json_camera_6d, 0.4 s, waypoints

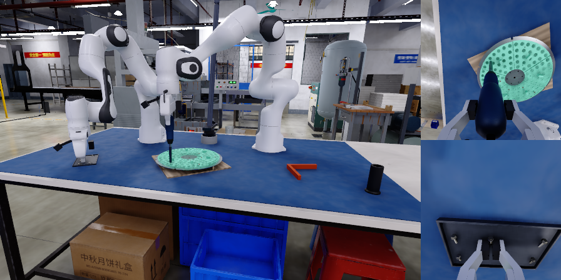R -592 87 1117, -1 97 25, -41 -23 88, 4. L -169 -78 979, -1 97 24, -3 -24 97, 36. Camera 380, 1 -97 -24
{"right": {"position": [-0.592, 0.087, 1.117], "rotation": [-0.913, 0.093, -0.397, -0.407, -0.230, 0.884], "gripper": 0.004}, "left": {"position": [-0.169, -0.078, 0.979], "rotation": [-1.000, -0.003, -0.027, -0.025, -0.241, 0.970], "gripper": 0.036}}

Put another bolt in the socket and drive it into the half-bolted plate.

{"right": {"position": [-0.592, 0.087, 1.117], "rotation": [-0.913, 0.092, -0.397, -0.407, -0.229, 0.884], "gripper": 0.013}, "left": {"position": [-0.169, -0.080, 0.979], "rotation": [-1.000, -0.003, -0.028, -0.026, -0.239, 0.971], "gripper": 0.027}}
